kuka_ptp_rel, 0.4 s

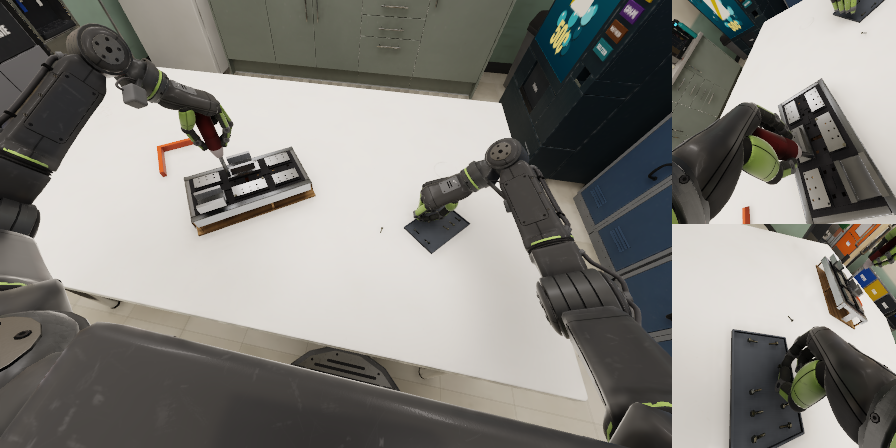R joints 50 20 -34 60 79 -96 -85, 519 -140 8, -1 5 -100, -29 96 5, 0, tips 18 41 104, 19 54 106, 7 45 63, -10 43 56, -22 42 51. L joints 56 64 -37 85 92 -80 -33, 509 388 179, -2 4 -100, -70 72 4, 26, tips 15 -23 124, 23 -64 125, 6 -65 124, -10 -43 56, -22 -42 51. Torso joints 359. Base. Head 12 56. Camera 92 16 556, 55 12 -83, 21 -98 0

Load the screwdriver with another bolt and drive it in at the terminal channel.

R: PTP_REL {A1 0.16, A2 0.16, A3 0.12, A4 0.49, A5 0.15, A6 -0.36, A7 0.47}
R: SET_thumb({thumb_x -0.2, thumb_y 0.4, thumb_z 1.1})
L: GRIP(11.4)
